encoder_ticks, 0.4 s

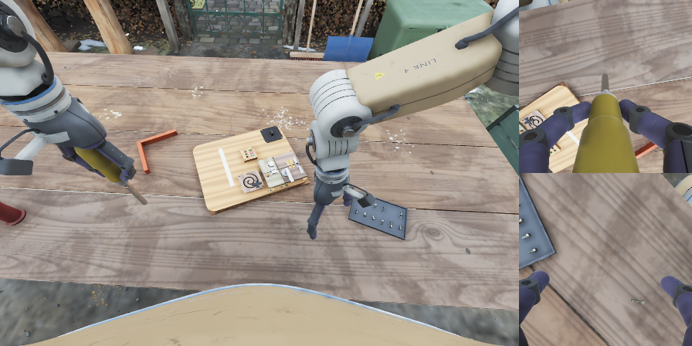R joints 102 5 -122 103 -68 19 54, 289 -169 80, -24 -21 -95, -65 76 0, 109, tips 0 -63 146, 0 63 147. L joints 136 38 -116 131 -71 27 78, 305 263 254, 0 1 -100, 19 98 1, 22, tips 0 19 146, 0 -19 146. Torso joints 485. Base. Head 0 57. Camera 94 4 581, 54 0 -84, 0 -100 0
3213,2103,658,3218,1275,2260,2659,109,0,-63,146,0,63,147,3597,2482,724,3538,1245,2360,2938,22,0,19,146,0,-19,146,485,0,0,2048,2047,2696

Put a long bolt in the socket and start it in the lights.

3213,2112,655,3222,1278,2256,2653,110,0,-63,146,0,63,147,3598,2470,729,3532,1245,2366,2945,7,0,-11,131,0,24,118,485,-1,43,2095,2047,2696
